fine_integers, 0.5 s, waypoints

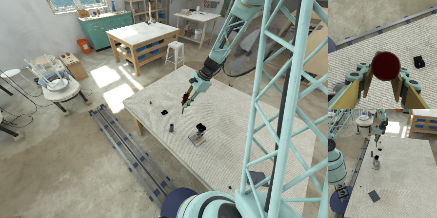R 671 195 372, -15 35 -93, 90 44 2, 34. Base. Head 12 50. Camera 55 226 1014, 63 13 -77, 21 -98 0
67143,19515,37160,-14821,-23803,-3134,3410,0,0,0,2098,8743

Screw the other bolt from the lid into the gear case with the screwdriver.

62199,9104,37578,-14709,-23744,-2849,1991,-4,2,0,2092,8746
